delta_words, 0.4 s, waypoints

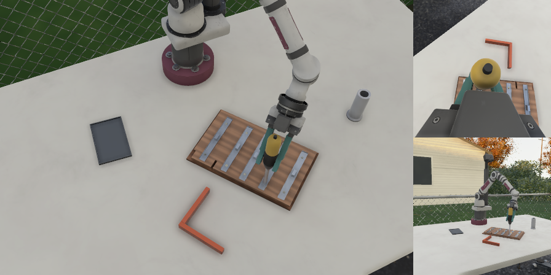R 151 925 550, -31 79 -53, -87 0 49, 32. Camera 1071, 0 83 56, 100 0 0

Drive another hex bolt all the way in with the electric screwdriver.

R right 1 down 1 away 2 tipnear 1 close 32
